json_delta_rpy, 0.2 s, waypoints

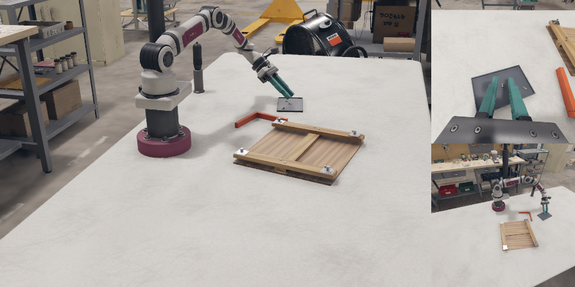R 312 463 802, 74 -19 -65, -25 -97 0, 22. Camera 624 -1317 1419, -30 86 -41, 95 31 -4

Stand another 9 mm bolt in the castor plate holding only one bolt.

{"arm": {"position": {"x": 1.0, "y": 0.0, "z": -4.0}, "rotation": {"roll": 0.0, "pitch": 0.0, "yaw": -0.1}, "grip": 0.19}}
